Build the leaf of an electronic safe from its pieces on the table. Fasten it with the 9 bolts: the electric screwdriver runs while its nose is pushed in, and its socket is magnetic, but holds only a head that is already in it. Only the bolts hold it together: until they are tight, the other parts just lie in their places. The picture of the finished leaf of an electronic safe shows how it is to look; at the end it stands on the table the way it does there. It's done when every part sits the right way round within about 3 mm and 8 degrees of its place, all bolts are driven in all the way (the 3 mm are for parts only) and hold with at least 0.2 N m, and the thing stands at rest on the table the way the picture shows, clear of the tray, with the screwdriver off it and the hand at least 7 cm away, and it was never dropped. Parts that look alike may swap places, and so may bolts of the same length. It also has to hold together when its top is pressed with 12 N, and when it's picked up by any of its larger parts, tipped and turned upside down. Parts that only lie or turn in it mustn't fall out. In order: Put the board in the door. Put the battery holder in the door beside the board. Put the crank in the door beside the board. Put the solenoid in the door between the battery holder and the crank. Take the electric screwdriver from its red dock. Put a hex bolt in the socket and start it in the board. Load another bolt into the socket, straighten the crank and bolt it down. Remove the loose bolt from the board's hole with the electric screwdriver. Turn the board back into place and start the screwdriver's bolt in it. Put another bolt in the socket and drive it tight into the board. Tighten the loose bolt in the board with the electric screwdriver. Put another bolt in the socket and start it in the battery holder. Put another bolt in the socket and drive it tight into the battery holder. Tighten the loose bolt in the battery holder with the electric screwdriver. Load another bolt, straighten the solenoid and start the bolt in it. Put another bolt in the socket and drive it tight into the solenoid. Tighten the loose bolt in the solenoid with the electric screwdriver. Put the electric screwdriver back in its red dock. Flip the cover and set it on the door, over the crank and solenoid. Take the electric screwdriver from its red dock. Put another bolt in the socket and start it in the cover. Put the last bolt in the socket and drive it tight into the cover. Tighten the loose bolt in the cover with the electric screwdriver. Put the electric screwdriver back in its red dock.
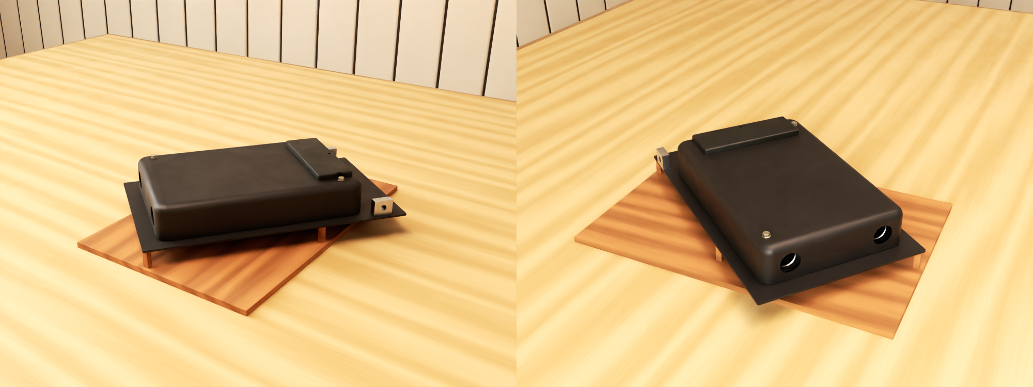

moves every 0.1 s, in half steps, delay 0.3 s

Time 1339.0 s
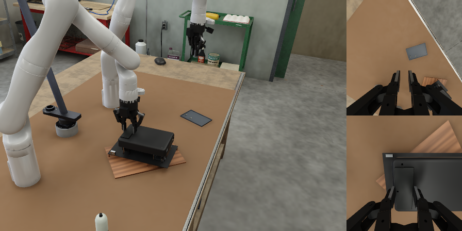C531 R464682514500600501596500473037e421547477 L534626616500600500552500415018e457539627

R500508500
R500508500
R500508500
R500506500
R500508500
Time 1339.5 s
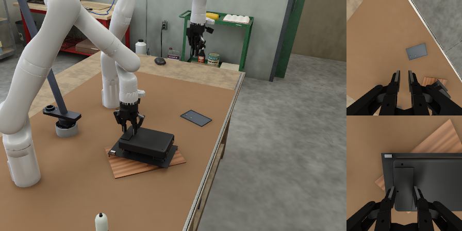C531 R464684514500600501596501473037e422548477 L534626616500600500552500415018e457539627

R502508500
R502508500
R500508500
R498508500
R500510500
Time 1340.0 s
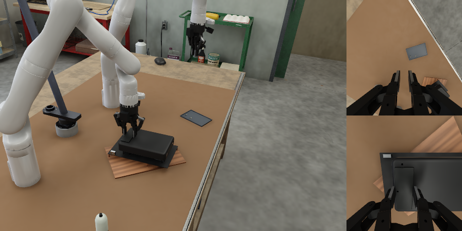C531 R464687514500600501596501473037e424549478 L534626616500600500552500415018e457539627

R500510500
R500510500
R500506502
R502506500
R500506500
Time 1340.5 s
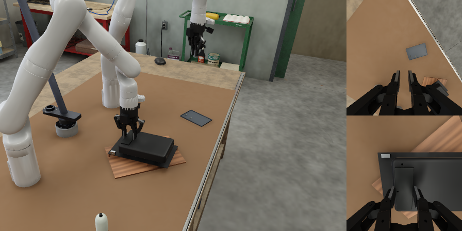C531 R464690514500600501596501473037e425550479 L534626616500600500552500415018e457539627

R500504498
R500502500
hold
R500500500
R500502500
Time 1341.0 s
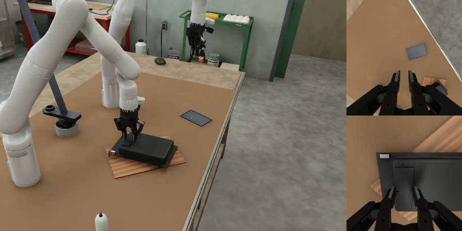C531 R464692514500600501596500473037e427551480 L534626616500600500552500415018e457539627

R500502500500500498500
hold
R500498500
hold
hold
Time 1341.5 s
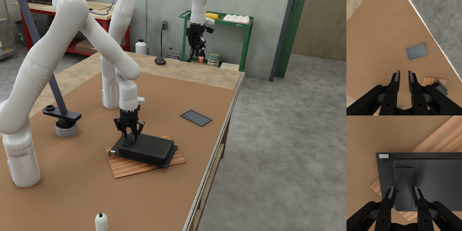C531 R464692514500600501596500473037e427551480 L534626616500600500552500415018e457539627

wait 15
R500500500500500500514
R500500500500500500506
hold
hold
hold
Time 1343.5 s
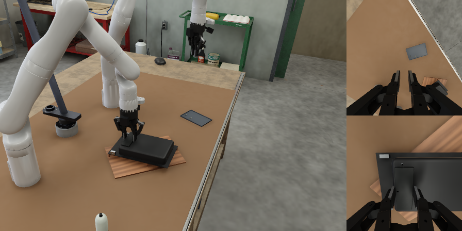C531 R464692514500600501596500473041e427551480 L534626616500600500552500415018e457539627

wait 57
L500502500500502500490
R500496500 L498508498500510502500
R500488500 L497518494499522504500
R502476500 L497534492497540506500e518508515
R502464498 L496546487497556506500
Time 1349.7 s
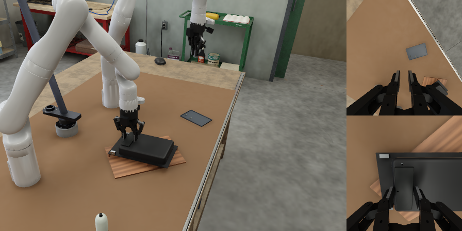C531 R464692514500600501596500473044e427551480 L534627616500600500552500415018e457539627

R501454496500502500500 L496554487499566508500e536518535
R499448492500504500500 L494556485499572508500e544524548
R501446480500508500515 L496558487501572510500e550530547
R501448462500514502500 L496558483501576510500
R501452444500520502500 L496562483503578510500
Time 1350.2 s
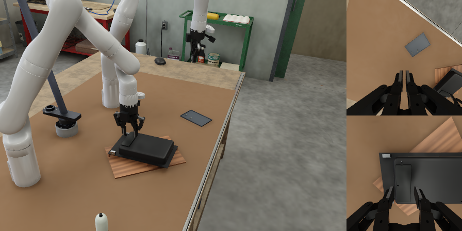C531 R464685514501600501596500472044e422548477 L533636613495600500515500401006e462542631

R500460425500526500500 L496564483505580509500e547528508
R499464413500532500500 L492566481507584509500
R498468405500534502500 L494568483507588507500
R499468403500536502500 L496570481507590505500
R499468401500536502500 L496570481509590505500
